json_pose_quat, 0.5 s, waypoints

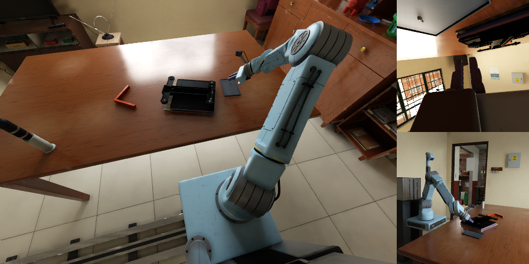R 629 -169 95, 44 64 -63, -82 57 0, 11. Base. Camera 7 168 611, 52 -13 -84, -24 -97 0
{"arm": {"position": [0.629, -0.169, 0.095], "rotation": [0.381, -0.418, 0.800, 0.198], "gripper": 0.011}, "base": [0.000, 0.000, 0.000]}

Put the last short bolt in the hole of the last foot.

{"arm": {"position": [0.638, -0.235, 0.056], "rotation": [0.473, -0.280, 0.819, 0.162]}}
